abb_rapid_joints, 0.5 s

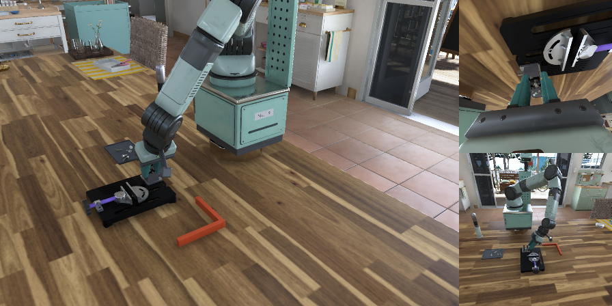R joints -59 60 -35 112 10 34 116, 363 84 78, -2 -51 -86, 100 -2 -2, 25. Camera 705 935 613, -51 -71 -47, -81 58 1
MoveAbsJ [-59.4,59.8,-34.9,112.4,10.0,34.0,116.2], vmax, fine, tool0;
g_MoveTo 25.0;

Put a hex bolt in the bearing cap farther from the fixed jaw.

MoveAbsJ [-60.3,57.8,-35.9,113.2,9.4,35.3,116.0], vmax, fine, tool0;
g_MoveTo 15.8;
